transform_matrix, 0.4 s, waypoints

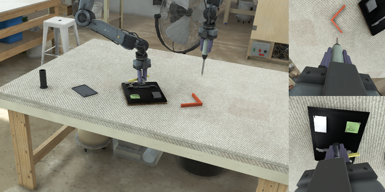R 305 -57 872, 7 6 -100, -3 -100 -6, 21. L 461 261 1072, 0 2 -100, -91 -41 0, 35. Base. Camera 1857 -953 1663, -77 45 -45, 48 87 6
right matrix: 0.997 -0.026 0.069 0.305 -0.030 -0.998 0.061 -0.057 0.067 -0.063 -0.996 0.872; gripper: 0.021
left matrix: 0.407 -0.913 -0.004 0.461 -0.913 -0.407 0.016 0.261 -0.017 -0.003 -1.000 1.072; gripper: 0.035
base: 0.000 0.000 0.000

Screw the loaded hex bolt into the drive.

right matrix: 0.959 -0.285 0.003 0.318 -0.285 -0.958 0.007 -0.048 0.001 -0.008 -1.000 0.854; gripper: 0.000
left matrix: 0.407 -0.913 -0.005 0.461 -0.913 -0.407 0.015 0.261 -0.016 -0.002 -1.000 1.073; gripper: 0.000
